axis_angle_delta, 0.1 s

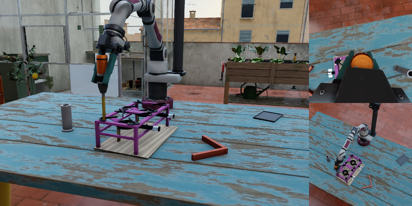R 608 -30 238, 42 -13 -90, -29 -96 0, 34. Camera 1343 339 364, -94 -25 -24, -26 97 1

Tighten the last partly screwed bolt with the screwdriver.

position: -0.1 0.0 -0.4; rotation: 0.23 0.95 -0.20 0.3; gripper: 0.0
